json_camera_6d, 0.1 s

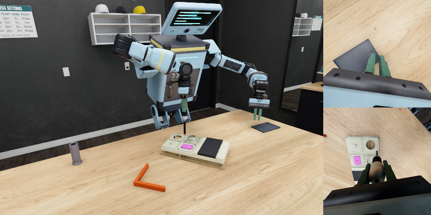R 123 4 1019, 5 95 31, 25 -31 91, 34. L 597 68 1196, -11 99 0, -93 -10 35, 12. Base. Camera 1294, -5 -95 -31
{"right": {"position": [0.123, 0.004, 1.019], "rotation": [-0.966, -0.034, 0.256, 0.253, -0.314, 0.915], "gripper": 0.034}, "left": {"position": [0.597, 0.068, 1.196], "rotation": [-0.350, -0.037, -0.936, -0.930, -0.104, 0.352], "gripper": 0.012}, "base": [0.000, 0.000, 0.000]}

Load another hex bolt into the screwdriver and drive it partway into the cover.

{"right": {"position": [0.124, 0.003, 1.018], "rotation": [-0.966, -0.033, 0.256, 0.253, -0.314, 0.915], "gripper": 0.000}, "left": {"position": [0.641, 0.068, 1.214], "rotation": [-0.337, 0.124, -0.933, -0.941, -0.084, 0.329], "gripper": 0.012}, "base": [0.000, 0.000, 0.000]}
